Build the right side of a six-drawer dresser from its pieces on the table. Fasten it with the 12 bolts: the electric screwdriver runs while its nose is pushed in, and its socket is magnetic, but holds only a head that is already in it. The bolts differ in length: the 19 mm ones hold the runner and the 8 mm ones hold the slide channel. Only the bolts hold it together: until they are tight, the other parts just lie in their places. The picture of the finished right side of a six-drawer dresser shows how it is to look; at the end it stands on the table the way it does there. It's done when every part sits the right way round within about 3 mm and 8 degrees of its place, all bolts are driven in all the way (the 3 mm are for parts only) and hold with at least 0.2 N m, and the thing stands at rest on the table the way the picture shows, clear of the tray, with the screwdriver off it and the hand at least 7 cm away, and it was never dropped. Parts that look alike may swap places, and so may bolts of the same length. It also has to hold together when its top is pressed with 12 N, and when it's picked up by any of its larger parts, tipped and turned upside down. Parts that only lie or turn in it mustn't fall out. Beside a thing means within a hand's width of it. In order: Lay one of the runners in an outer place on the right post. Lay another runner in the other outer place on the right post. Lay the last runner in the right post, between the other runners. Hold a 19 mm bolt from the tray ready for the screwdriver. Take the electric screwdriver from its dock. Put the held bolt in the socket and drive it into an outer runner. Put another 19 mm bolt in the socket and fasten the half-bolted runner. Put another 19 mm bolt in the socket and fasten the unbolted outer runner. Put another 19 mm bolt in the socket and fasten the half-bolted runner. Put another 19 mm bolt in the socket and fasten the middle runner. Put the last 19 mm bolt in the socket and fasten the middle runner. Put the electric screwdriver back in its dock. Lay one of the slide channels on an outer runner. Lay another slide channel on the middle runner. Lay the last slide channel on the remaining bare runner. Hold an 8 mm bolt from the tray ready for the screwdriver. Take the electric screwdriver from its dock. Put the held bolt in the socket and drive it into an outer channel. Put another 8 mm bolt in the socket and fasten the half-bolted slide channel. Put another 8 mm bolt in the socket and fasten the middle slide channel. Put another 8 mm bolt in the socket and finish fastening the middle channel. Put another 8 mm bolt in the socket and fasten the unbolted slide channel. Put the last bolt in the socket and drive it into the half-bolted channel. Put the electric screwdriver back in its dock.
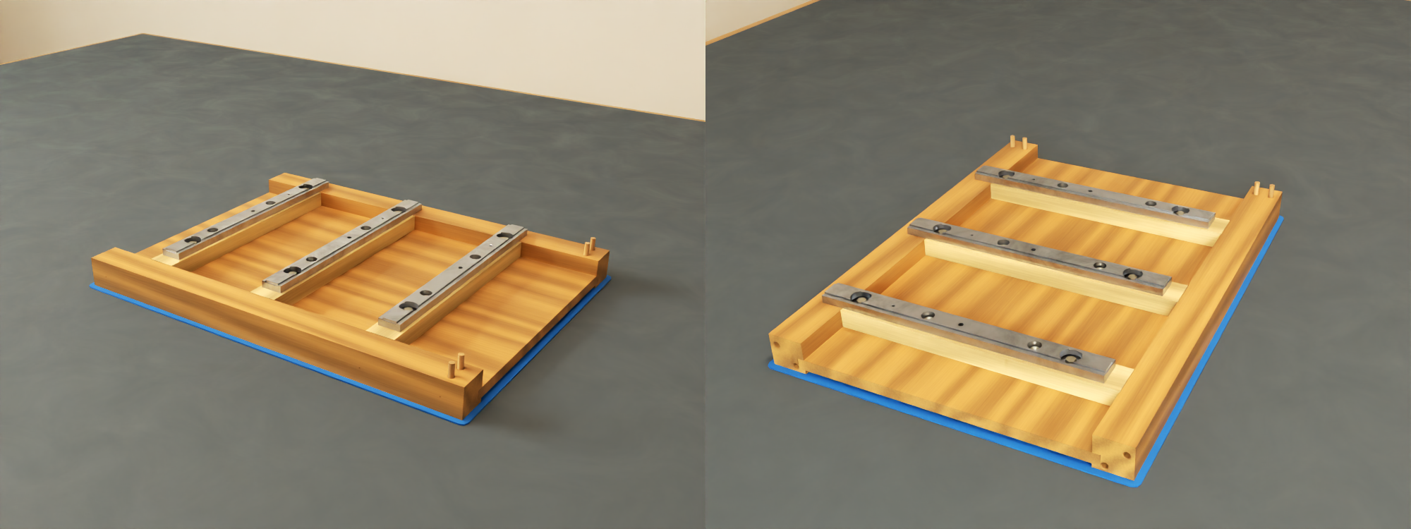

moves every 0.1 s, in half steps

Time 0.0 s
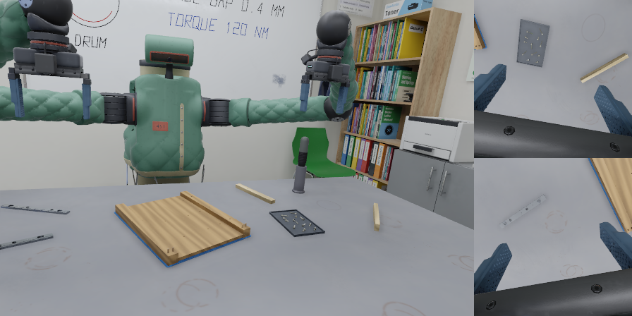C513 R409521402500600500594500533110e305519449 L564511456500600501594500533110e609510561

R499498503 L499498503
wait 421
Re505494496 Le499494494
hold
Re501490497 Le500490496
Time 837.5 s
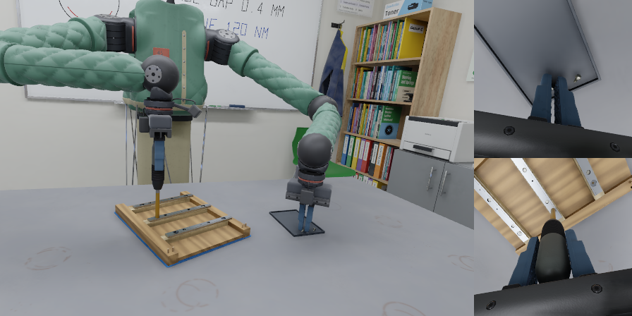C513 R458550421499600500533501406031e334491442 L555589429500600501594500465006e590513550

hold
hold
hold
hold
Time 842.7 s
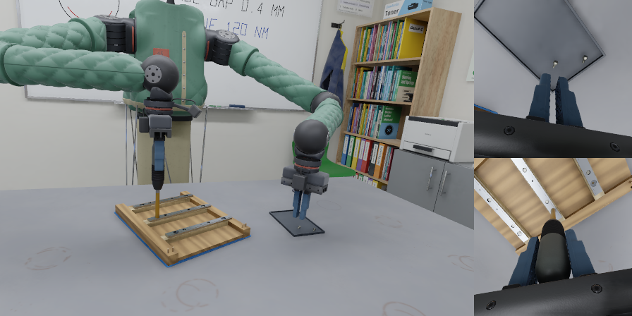C513 R458550421499600500533501406031e334491442 L550580429497600498582501443009e593509550

hold
hold
hold
hold
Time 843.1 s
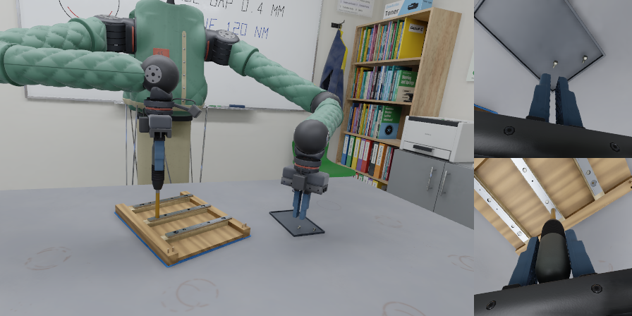C513 R458550421499600500533501406031e334491442 L550580429497600498582501443009e593509550

hold
R496508502
hold
hold
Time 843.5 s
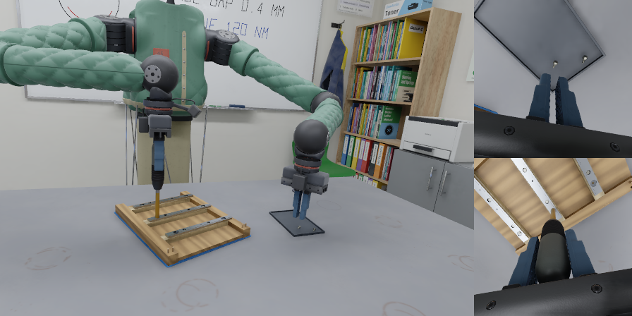C513 R458550421500600500533501406031e334491442 L550580429497600498582501443009e593509550

hold
hold
hold
hold
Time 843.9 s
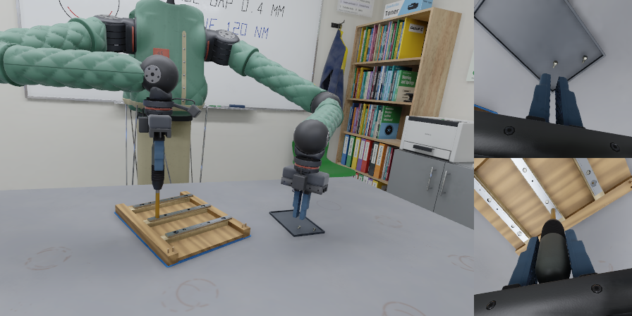C513 R458550421499600500533501406031e334491442 L550580429497600498582501443009e593509550

hold
hold
hold
hold
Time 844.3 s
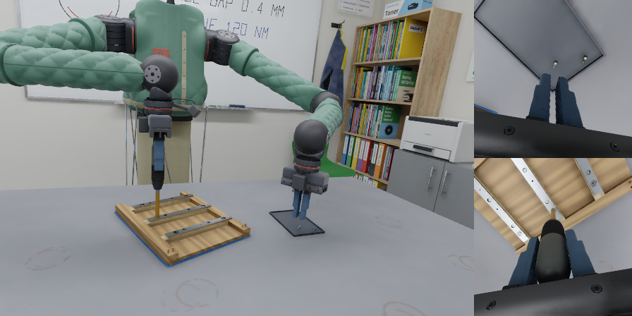C513 R458550421499600500533501406031e334491442 L550580429497600498582501443009e593509550

hold
hold
L496502502500504500500
L496518502500516500500
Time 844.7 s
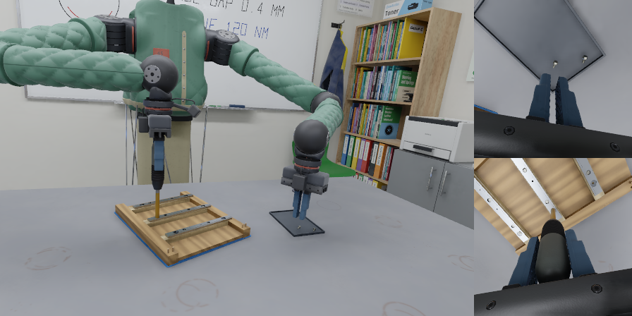C513 R458550421500600501533501406031e333491442 L550581429497600498582501442009e593509550

L496534500500522500500
L496534502499516498500
L496526502
L496518502
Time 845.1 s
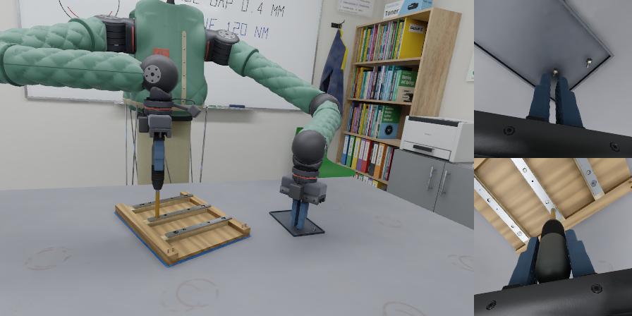C513 R458550421499600501533501406031e334491442 L550588429498600498575500434009e591512550

L496512502
L498504501
hold
hold
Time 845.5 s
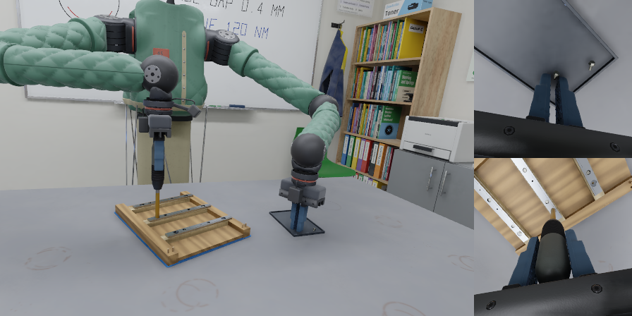C513 R458550421500600500533500406031e334491442 L550589430498600498575500434009e591512550

hold
hold
hold
hold
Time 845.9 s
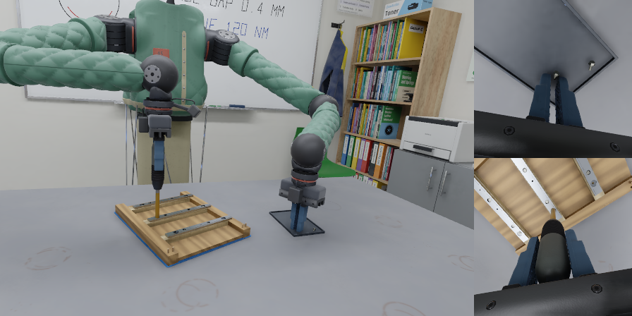C513 R458550421500600500533501406031e334491442 L550589429498600498575500434008e591512550

hold
hold
hold
R499506503
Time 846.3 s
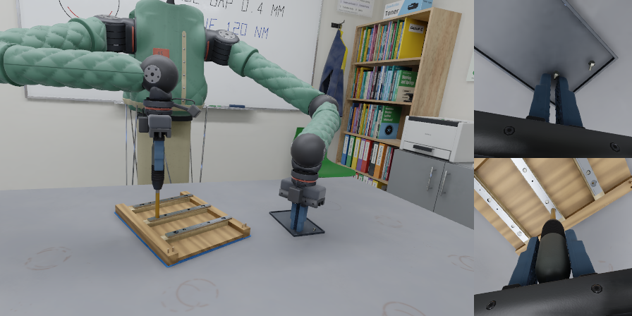C513 R458550421500600500533501406031e334491442 L550589429498600498575500434008e591512550

L498500501500500500503
L498500501500500500503
L500498500500500500496
hold
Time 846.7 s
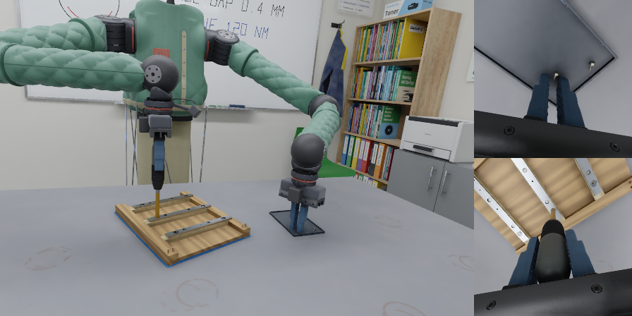C513 R458550421499600500533501406031e334491442 L550589429498600498575500434011e591512549

hold
hold
L498498501498500501495
hold
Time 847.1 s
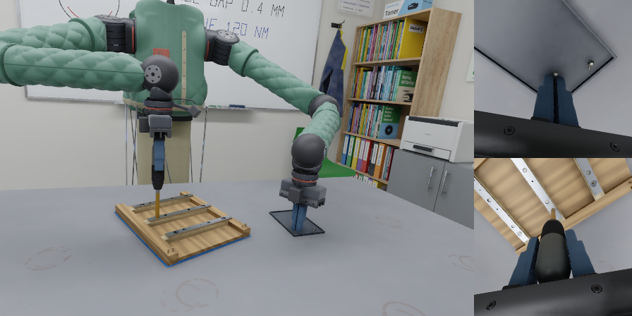C513 R458550421499600500533501406031e334491442 L550589429498600498575500434002e591512550

hold
R496508502
hold
hold
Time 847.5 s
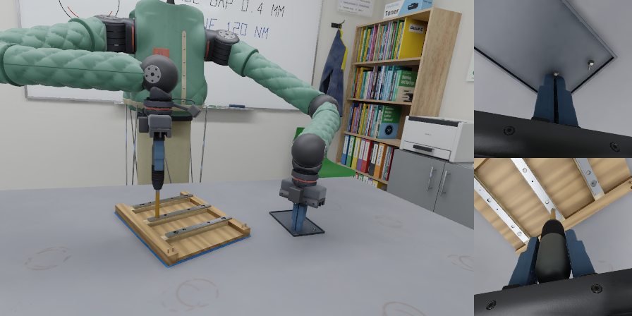C513 R458550421500600500533501406031e333491442 L550589429497600498575500434002e591512550

hold
hold
hold
hold
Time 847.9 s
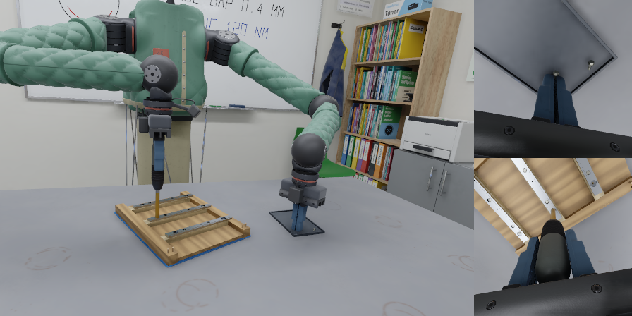C513 R458550421500600500533500406031e334491442 L550589429497600498575500434002e591512550

hold
hold
hold
hold
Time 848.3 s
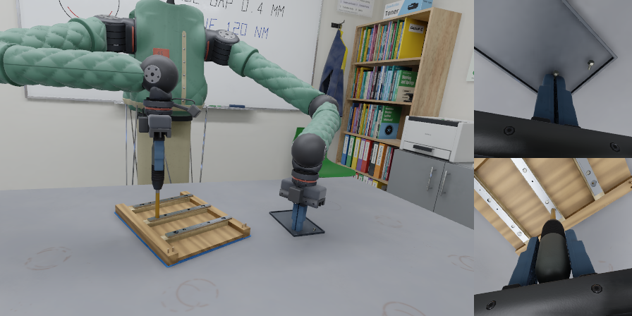C513 R458550421500600500533500406031e334491442 L550589429497600498575500434002e591512550

hold
hold
hold
hold
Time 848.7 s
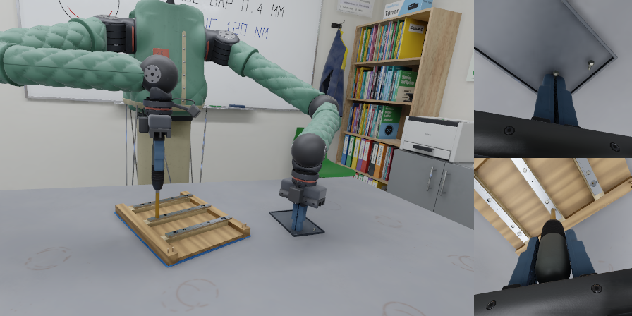C513 R458550421500600500533500406031e334491442 L550589429497600498575500434002e591512550

hold
hold
hold
hold
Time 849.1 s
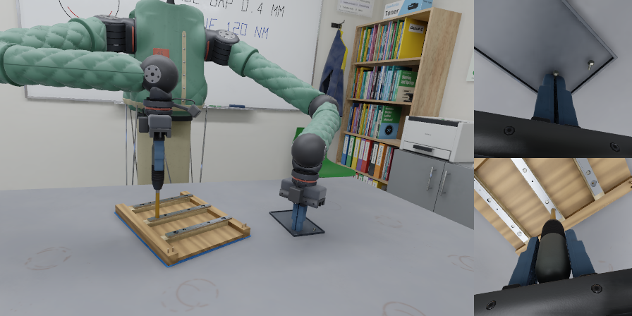C513 R458550421500600500533500406031e334491442 L550589429497600498575500434002e591512550

hold
hold
hold
hold
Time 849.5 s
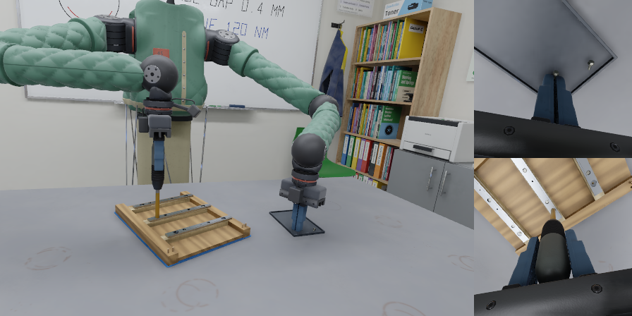C513 R458550421500600500533500406031e333491442 L550589429498600498575500434002e591512550

hold
hold
hold
hold
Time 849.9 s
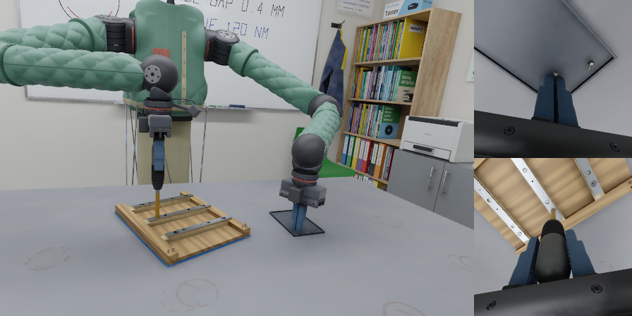C513 R458550421500600500533500406031e334491442 L550589429497600498575500434002e591512550

hold
hold
hold
hold
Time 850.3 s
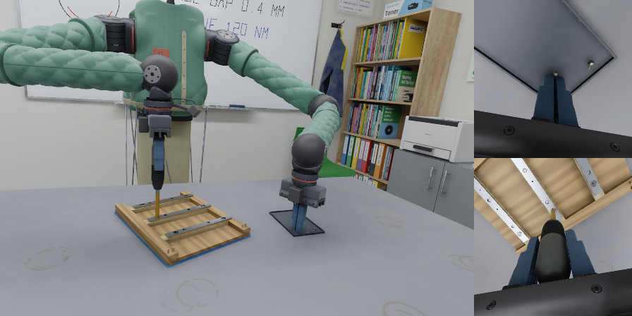C513 R458550421500600500533500406031e333491442 L550589429497600498575500434002e591512550

hold
hold
hold
hold
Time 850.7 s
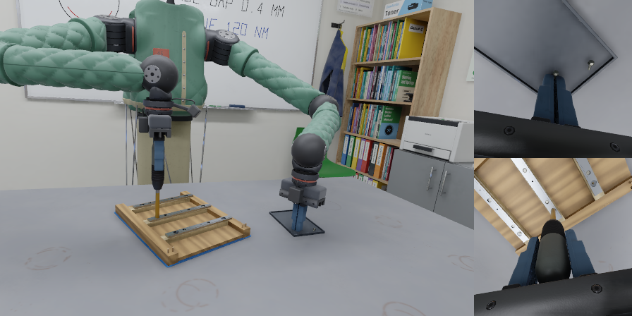C513 R458550421500600500533500406031e334491442 L550589429497600498575500434002e591512550

hold
hold
hold
hold
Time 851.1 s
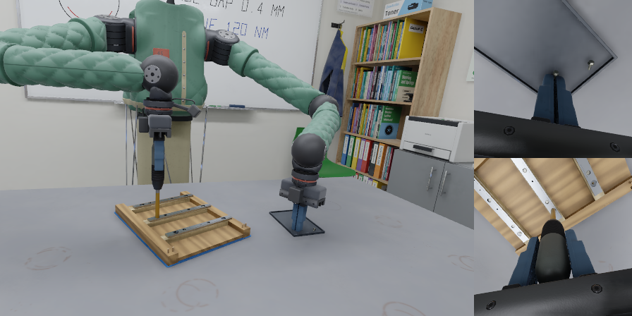C513 R458550421500600500533500406031e334491442 L550589429497600498575500434002e591512550

hold
hold
hold
hold
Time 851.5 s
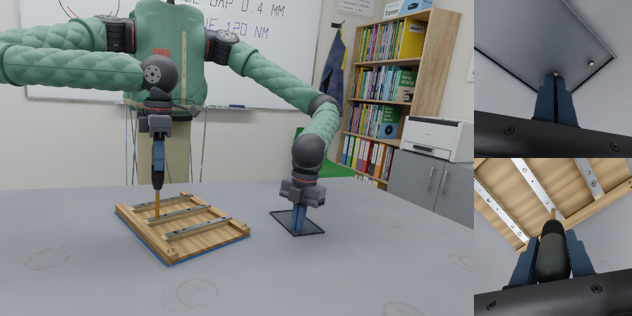C513 R458550421500600500533500406031e333491442 L550589429497600498575500434002e591512550

hold
hold
R498506501
hold
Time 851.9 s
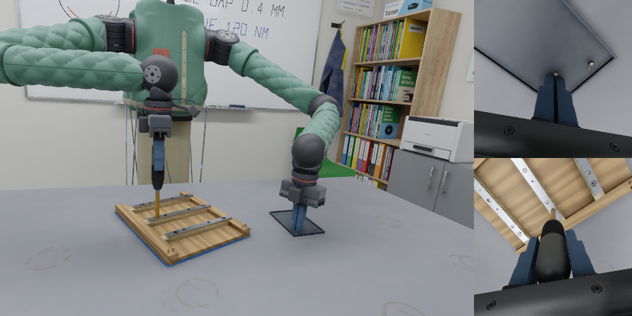C513 R458550421500600501533501406031e334491442 L550589429497600498575500434002e591512550

hold
R497508504
hold
hold
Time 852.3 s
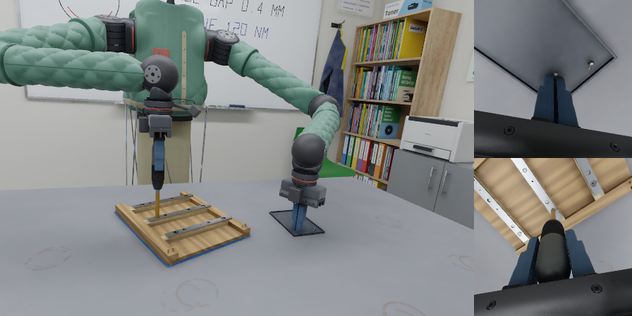C513 R458550421500600500533500406031e334491442 L550589429497600498575500434002e591512550

hold
hold
hold
hold
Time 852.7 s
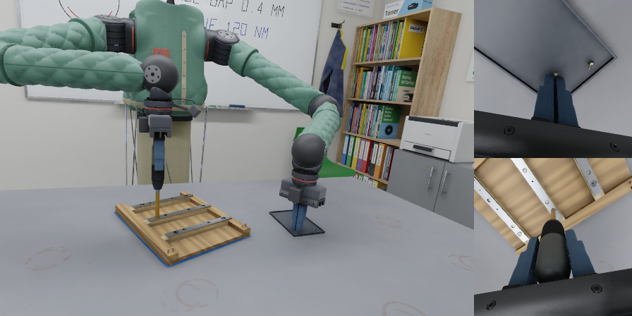C513 R458550421500600500533500406031e334491442 L550589429497600498575500434002e591512550

hold
hold
hold
hold
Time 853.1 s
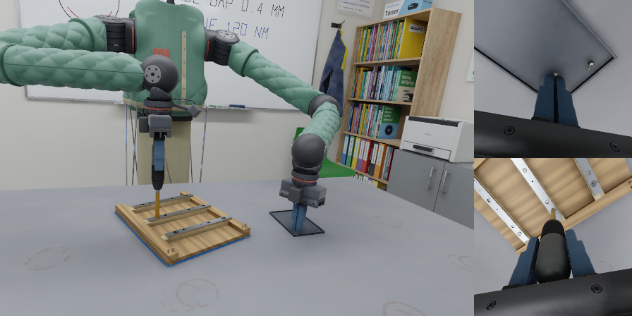C513 R458550421500600500533500406031e334491442 L550589429497600498575500434002e591512550

hold
hold
hold
hold
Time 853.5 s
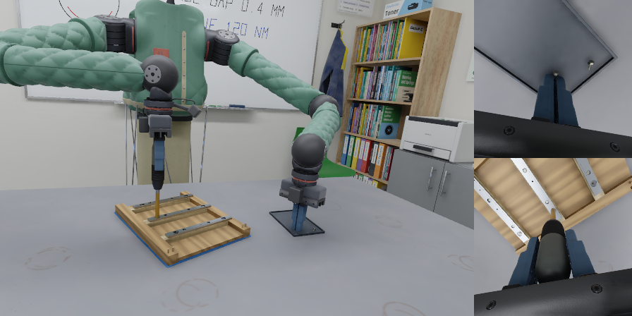C513 R458550421500600500533500406031e334491442 L550589429497600498575500434002e591512550

hold
hold
hold
hold
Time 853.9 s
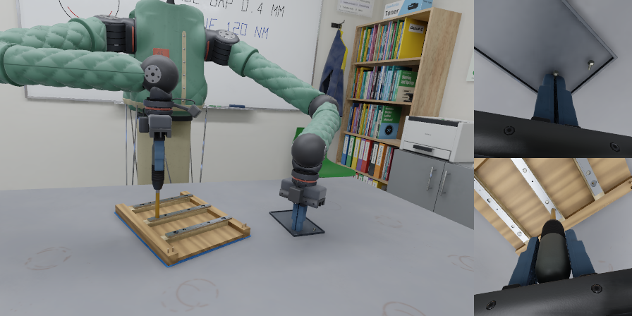C513 R458550421500600500533500406031e334491442 L550589429497600498575500434002e591512550

hold
hold
hold
hold
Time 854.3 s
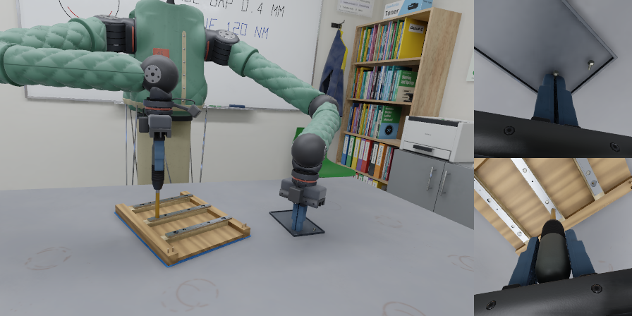C513 R458550421500600500533500406031e334491442 L550589429497600498575500434002e591512550

hold
hold
hold
L495478503
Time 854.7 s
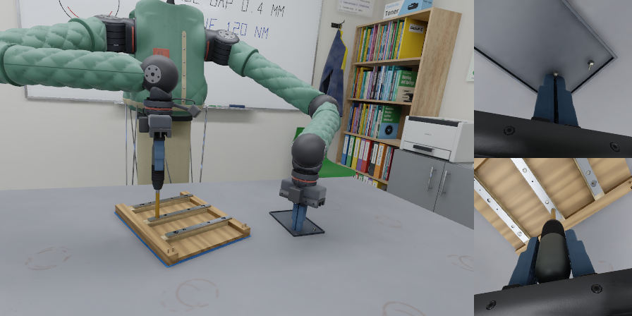C513 R458550421500600500533500406031e334491442 L550589429497600498575500434002e591512550

R498506501 L489452501e500482487
R496498502 L479444501486526493500
R496484502 L466458503467562482500
R497464504 L453472509455584470500
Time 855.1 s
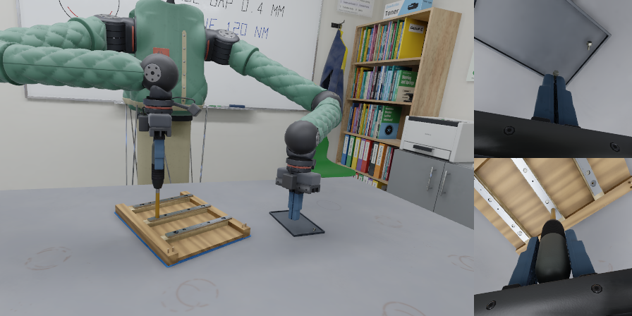C513 R458549421500600501533501406031e333490442 L546581430502599487559488420002e595508553

R503444505 L447476510454586464500
R528434511 L443478511456586454500
R562442519 L444480509460582448500
R589450524 L444480507462578438500e505492502
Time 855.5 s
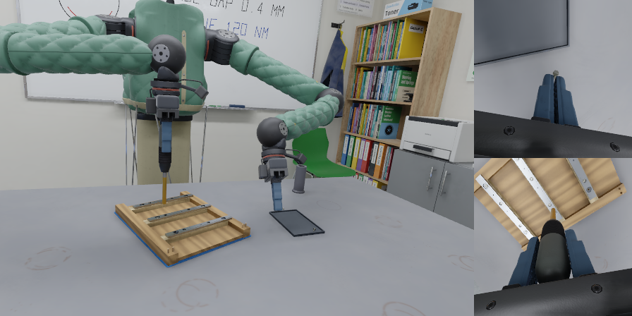C513 R465538424500600500533500406031e339487440 L535576431512587452493452412002e599506560

R599456526 L446480508464572433500
R599458526 L445476511466566428500
R595460528 L441474515468558422500
R596460530499500498500 L441472515468550418500
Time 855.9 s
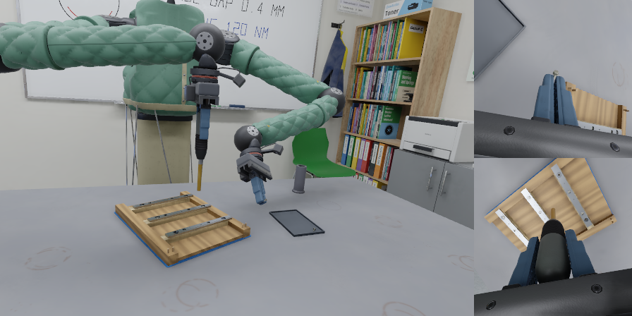C513 R486530429499600501533501406031e360484436 L523573433521562424429456445002e599505560

R600460528 L442472514470544414500
R599462526 L452474512476534425500
R593464524 L464480508482520444500e481502465
R567486519 L480490505489510468500
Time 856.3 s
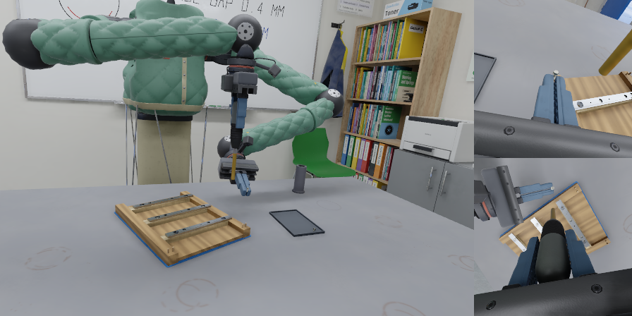C513 R508522434500600500533501406031e382480436 L514568436525534409404495472002e596506554

R535512512 L489494501496504486500
R509520505
R498508501
hold
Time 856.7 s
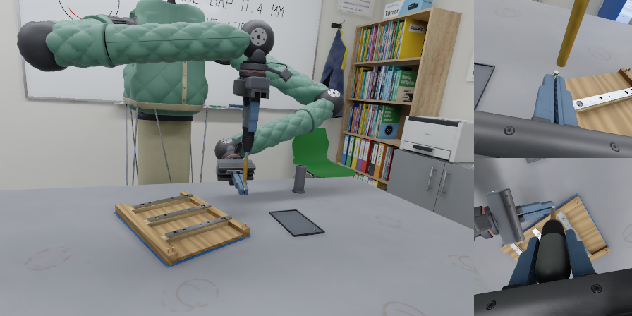C513 R513525435500600500533500406031e386481436 L513568436525531408404500473002e596506553

hold
hold
L499498503
hold
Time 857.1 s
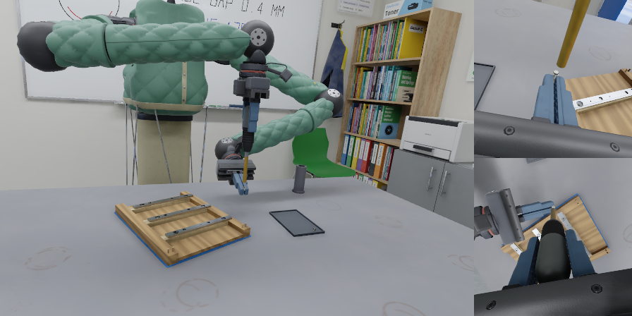C513 R513525436500600500533500406031e386482437 L513568436525531408404500473002e596506553

hold
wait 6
L498496501499500498500
hold
hold
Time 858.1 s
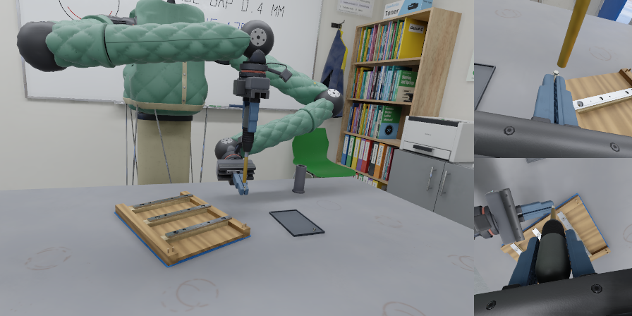C513 R513525435500600500533500406031e386482436 L513567436525531408404500473002e596506553

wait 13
R501496502
R503498501
R501502502
R499506503
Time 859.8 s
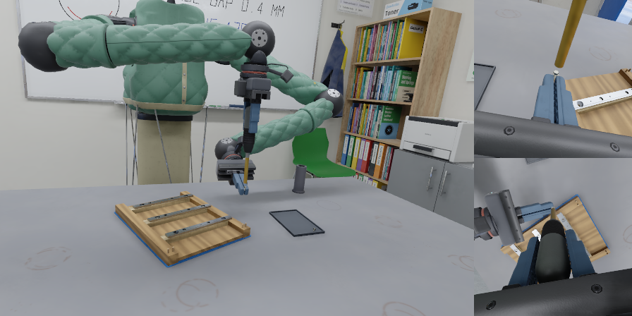C513 R513526435500600500533500406031e387482437 L513567436525531408404500473002e596506553

R499506503
R498506501
hold
R497498504
